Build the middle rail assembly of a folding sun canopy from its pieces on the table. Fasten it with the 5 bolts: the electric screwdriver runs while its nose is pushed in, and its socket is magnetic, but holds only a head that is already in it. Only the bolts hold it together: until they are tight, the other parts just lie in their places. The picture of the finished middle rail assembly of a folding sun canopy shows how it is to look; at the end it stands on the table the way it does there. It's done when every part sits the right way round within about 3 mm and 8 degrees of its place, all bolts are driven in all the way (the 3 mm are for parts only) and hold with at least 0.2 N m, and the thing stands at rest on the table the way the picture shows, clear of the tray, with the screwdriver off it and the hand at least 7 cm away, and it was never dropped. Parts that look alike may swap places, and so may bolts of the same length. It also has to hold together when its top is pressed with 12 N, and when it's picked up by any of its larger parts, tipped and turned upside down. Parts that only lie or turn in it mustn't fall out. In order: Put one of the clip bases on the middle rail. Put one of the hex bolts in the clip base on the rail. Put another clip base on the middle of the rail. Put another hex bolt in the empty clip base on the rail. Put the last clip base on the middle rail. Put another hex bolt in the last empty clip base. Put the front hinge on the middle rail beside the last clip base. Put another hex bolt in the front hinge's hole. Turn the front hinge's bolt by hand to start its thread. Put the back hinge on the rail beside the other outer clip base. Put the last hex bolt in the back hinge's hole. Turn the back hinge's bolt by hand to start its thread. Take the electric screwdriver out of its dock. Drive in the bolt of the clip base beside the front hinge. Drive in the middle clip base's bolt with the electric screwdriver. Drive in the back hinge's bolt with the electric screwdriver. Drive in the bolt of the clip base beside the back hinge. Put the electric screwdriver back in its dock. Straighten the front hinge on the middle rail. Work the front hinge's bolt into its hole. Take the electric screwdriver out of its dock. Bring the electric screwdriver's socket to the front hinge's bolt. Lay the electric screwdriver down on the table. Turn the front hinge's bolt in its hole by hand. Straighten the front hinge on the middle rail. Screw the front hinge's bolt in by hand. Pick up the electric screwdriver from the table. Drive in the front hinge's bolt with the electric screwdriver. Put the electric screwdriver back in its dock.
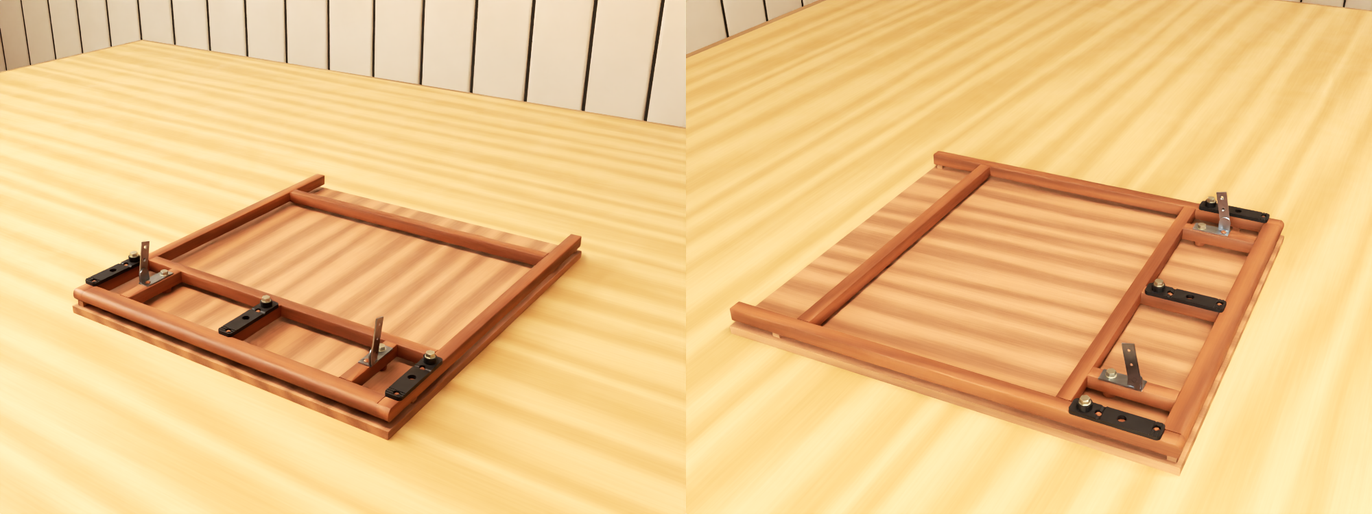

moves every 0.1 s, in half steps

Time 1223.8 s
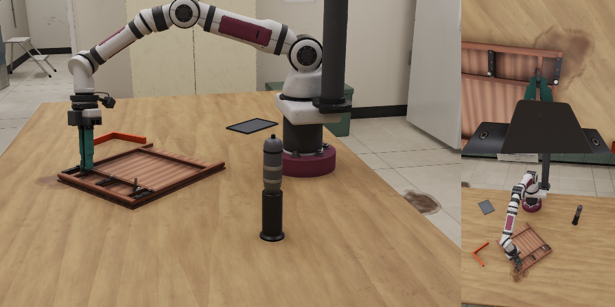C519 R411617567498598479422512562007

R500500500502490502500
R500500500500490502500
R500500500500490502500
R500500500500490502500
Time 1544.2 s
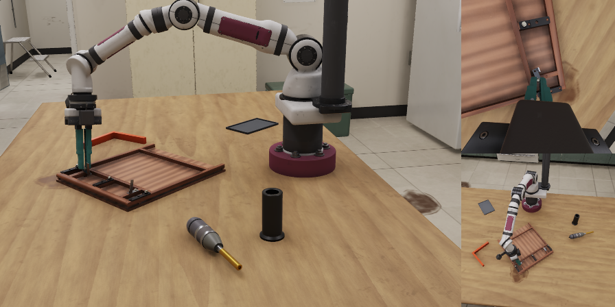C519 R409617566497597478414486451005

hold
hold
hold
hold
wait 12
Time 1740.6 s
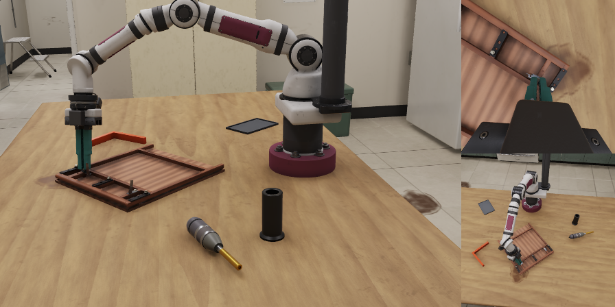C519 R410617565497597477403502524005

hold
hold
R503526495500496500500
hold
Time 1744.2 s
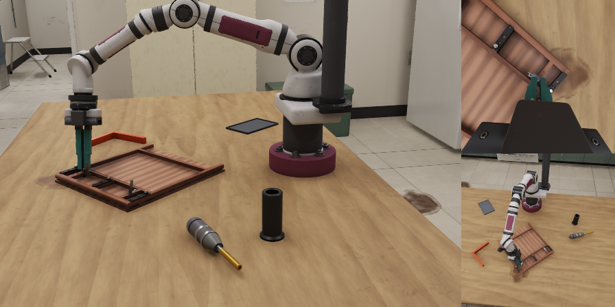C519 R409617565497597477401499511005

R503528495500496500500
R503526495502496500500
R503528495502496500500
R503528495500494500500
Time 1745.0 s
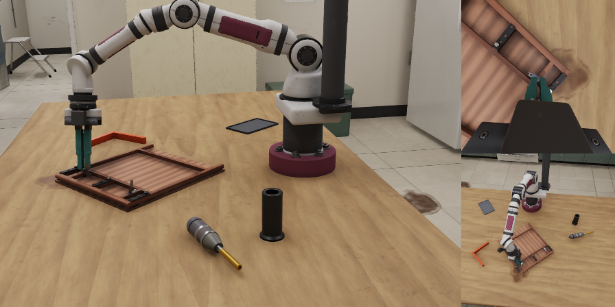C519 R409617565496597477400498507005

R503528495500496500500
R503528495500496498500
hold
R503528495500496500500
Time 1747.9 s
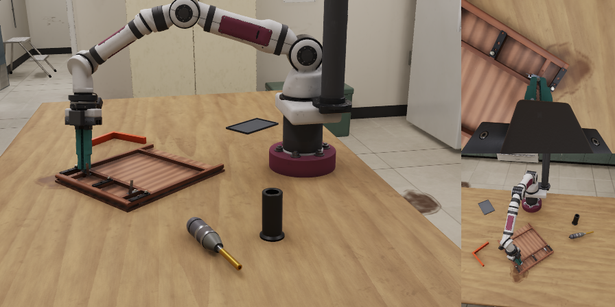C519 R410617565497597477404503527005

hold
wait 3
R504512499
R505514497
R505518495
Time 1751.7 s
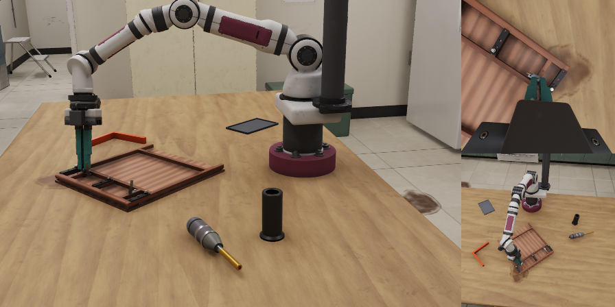C519 R409617565497597477402502521005

R503526495502496500500
hold
R503526495500496500500
hold
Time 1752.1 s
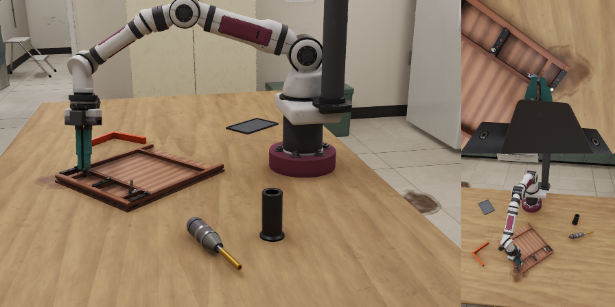C519 R409617565496597477402501520005

R503526497500494498500
hold
R505526495502496500500
hold
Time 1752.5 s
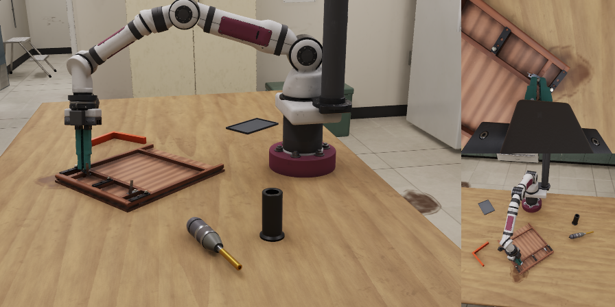C519 R409617565497597477402501518005

R505526497502496500500
hold
R505526497500496498500
R505526497500496498500
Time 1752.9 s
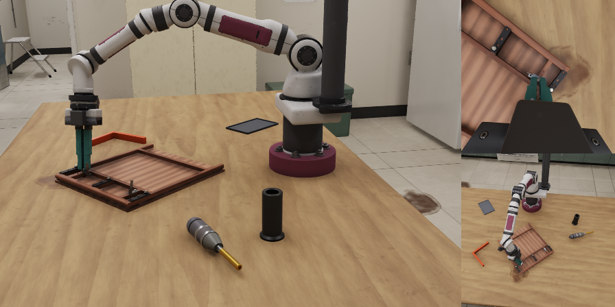C519 R409617565496597477401500517005

hold
R503526497502494498500
hold
R503526495502496500500
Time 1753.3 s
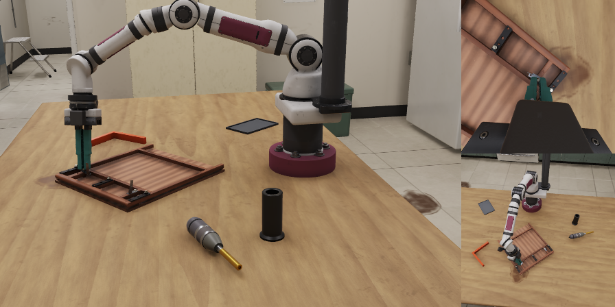C519 R409617565497597477401500514005

R503526495502496500500
hold
R503526497500496500500
R503526495500496500500
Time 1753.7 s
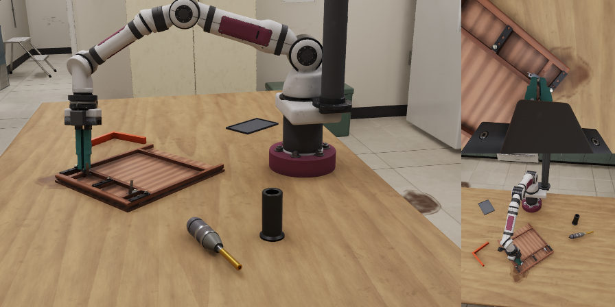C519 R409617565497597477401500513005

hold
R503526495502496500500
hold
R503526495500494500500
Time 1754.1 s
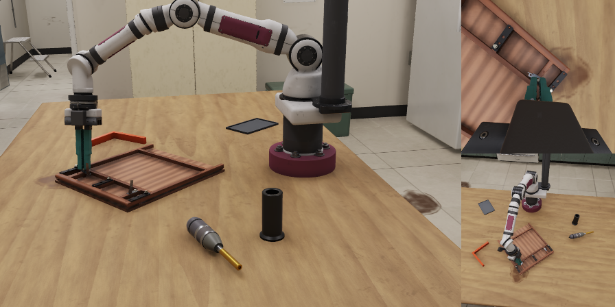C519 R409617565496597478401499512005

hold
hold
R505526495502496500500
hold
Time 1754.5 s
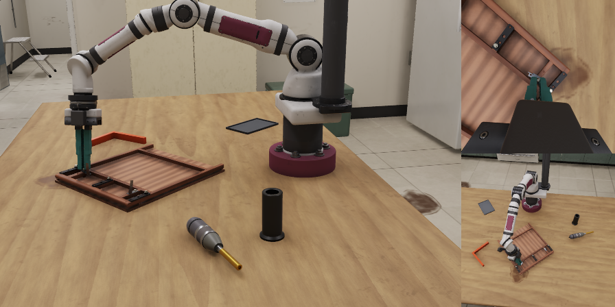C519 R409617565496597477401498510005

R503526495500496498500
R503526495500496498500
hold
R503526495500496500500
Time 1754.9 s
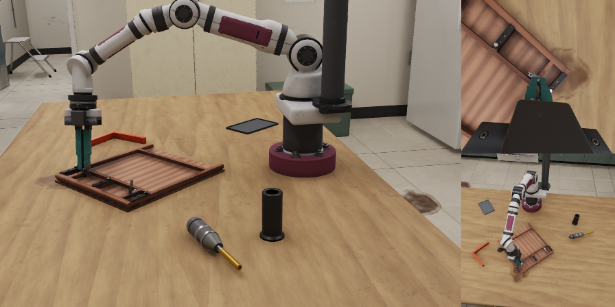C519 R409617565497597477400499509005

R503526495500494500500
hold
hold
R503526495502496500500
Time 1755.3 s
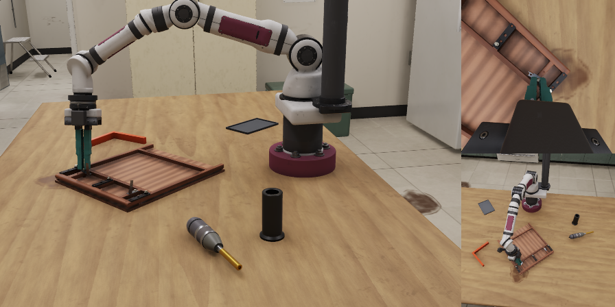C519 R409617565497597477400498507005

hold
R503526495500496500500
R503526495500496500500
hold
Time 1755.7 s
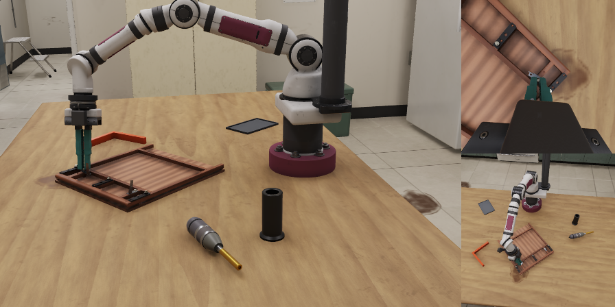C519 R409617565496597477400498506005

R503526495500496498500
R503526495500494498500
hold
R503526495502496500500
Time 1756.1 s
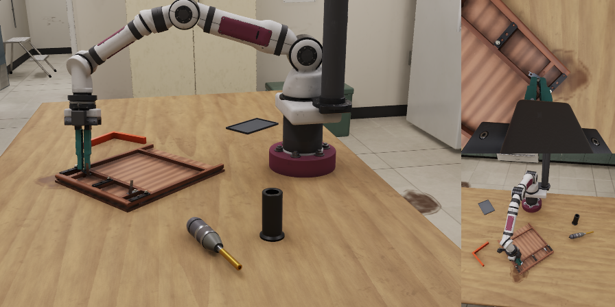C519 R409617565497597477400498504005

hold
R503526495500496500500
R503526497500496500500
R503526497500496500500
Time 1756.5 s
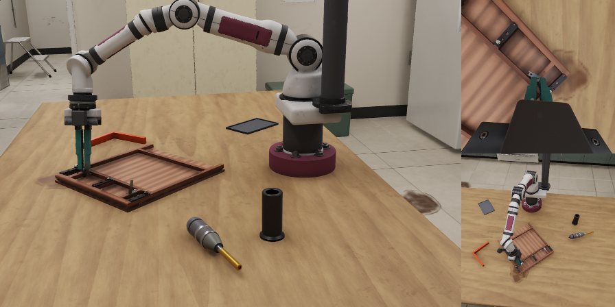C519 R409617565497597477400497503005

R503526497502496500500
R503526495502496500500
hold
R503526495500496500500
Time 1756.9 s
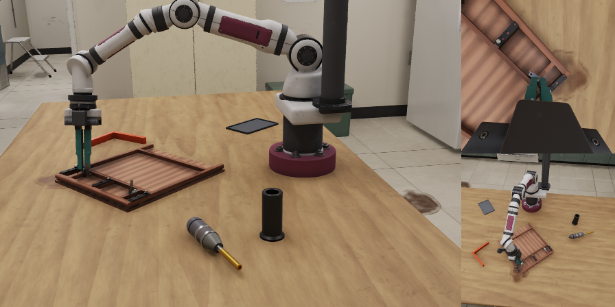C519 R409617565496597477400497501005

hold
R503526497500496500500
R505526497502494500500
hold
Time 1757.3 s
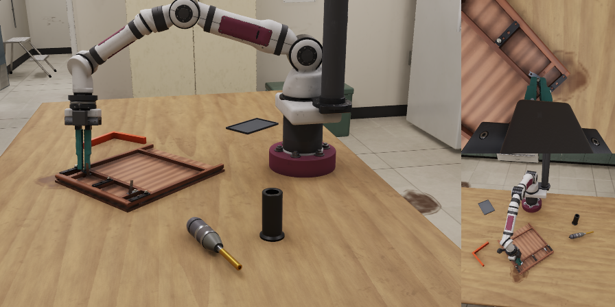C519 R409617565496597477400496499005

hold
R505526497500496498500
hold
hold
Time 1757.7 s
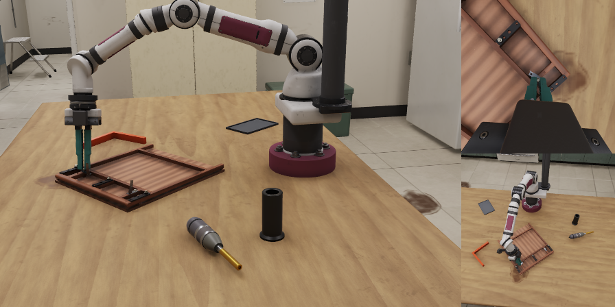C519 R409617565496597477400496498005

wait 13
R503526497502498498509
R504520499
R504512499
R504510501499520494500
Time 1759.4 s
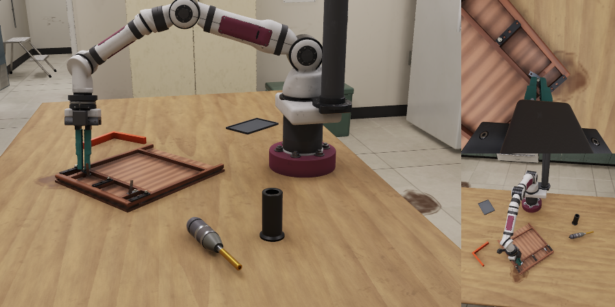C519 R409617565496597477400496497006

R506508499499546487500
R506510499499546487500
R504510499
R504510499501506496500
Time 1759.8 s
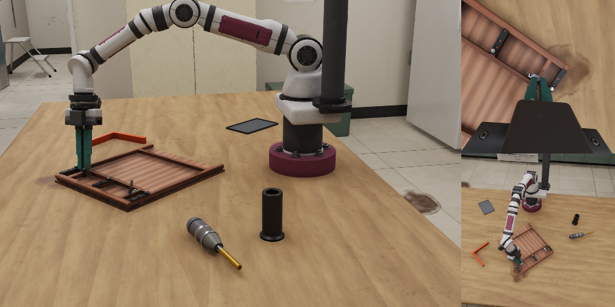C519 R409617565496597477403502522006

hold
hold
R504508499500500498490
hold
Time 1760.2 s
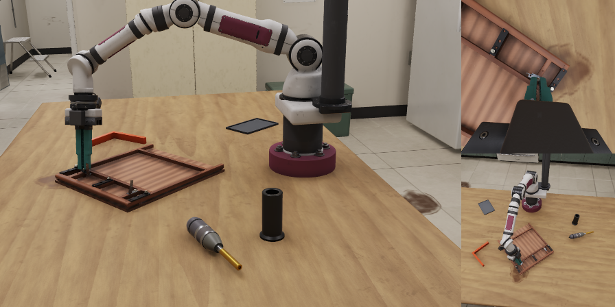C519 R409617565496597477403502523005

hold
hold
R504510499
R504512499
R503514497
R503516497
R503520497
R503522495
R503526495
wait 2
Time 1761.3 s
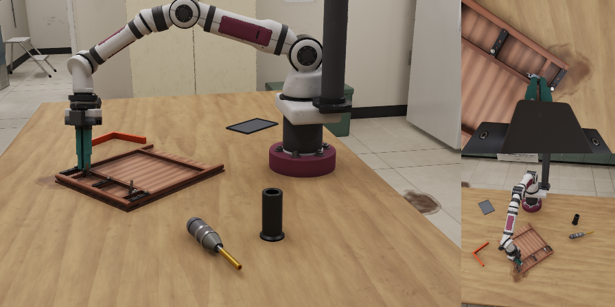C519 R409617565497597477403502523005

hold
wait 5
R503526495500498498500
R503526495500496500500
hold
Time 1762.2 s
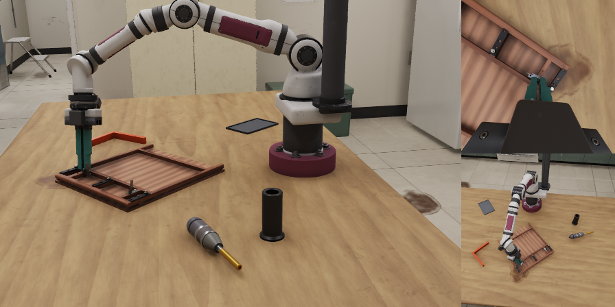C519 R409617565496597477403502522005

hold
R504526493500496498500
hold
R506526493500496500500
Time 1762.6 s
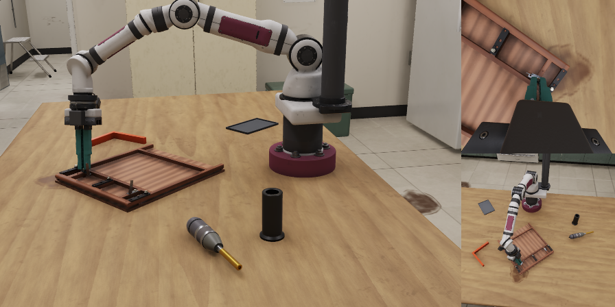C519 R409617565497597477402502521005

R503526495500496500500
hold
R504526493500496498500
R504526493502496500500
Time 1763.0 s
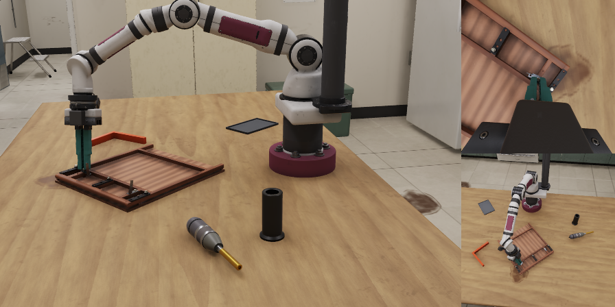C519 R409617565497597477402501520005

hold
R504526493500496500500
hold
R505526495500494500500
